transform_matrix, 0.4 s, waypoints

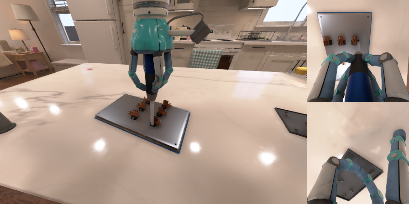R 398 -467 24, 1 0 -100, 58 82 1, 0, tips 0 -5 110, 83 0 119, 0 5 111, -75 0 122. L 396 30 156, 0 -1 -100, -91 -41 1, 23, tips 0 19 122, 17 0 122, 0 -17 121, -19 0 122. Base. Camera 165 7 262, 83 7 -56, 8 -100 0
right matrix: -0.816 0.578 0.012 0.398 0.579 0.816 0.003 -0.467 -0.008 0.010 -1.000 0.024; gripper: 0.000; thumb: 0.000 -0.005 0.110; index: 0.083 0.000 0.119; middle: 0.000 0.005 0.111; ring: -0.075 0.000 0.122
left matrix: 0.410 -0.912 -0.004 0.396 -0.912 -0.410 -0.009 0.030 0.007 0.008 -1.000 0.156; gripper: 0.023; thumb: 0.000 0.019 0.122; index: 0.017 0.000 0.122; middle: 0.000 -0.017 0.121; ring: -0.019 0.000 0.122
base: 0.000 0.000 0.000

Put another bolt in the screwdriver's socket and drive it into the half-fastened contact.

right matrix: -0.683 0.730 -0.004 0.396 0.729 0.682 0.065 -0.447 0.051 0.042 -0.998 0.054; thumb: 0.000 -0.001 0.107; index: 0.085 0.000 0.117; middle: 0.000 -0.002 0.105
left matrix: 0.414 -0.910 -0.011 0.396 -0.910 -0.414 -0.021 0.030 0.015 0.018 -1.000 0.152; gripper: 0.009; thumb: 0.000 -0.008 0.104; index: -0.023 -0.002 0.086; middle: -0.002 0.022 0.086; ring: 0.021 -0.002 0.088
base: 0.000 0.000 -0.001
